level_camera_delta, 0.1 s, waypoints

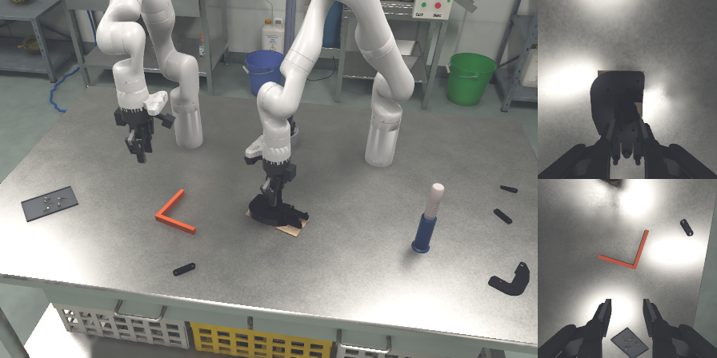R -329 747 1021, 0 100 -1, -16 -1 -99, 43. L 21 901 1017, 0 100 0, 51 0 86, 28. Camera 978, 0 64 77, 100 0 0

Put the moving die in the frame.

R500500500 L498501501500500500472
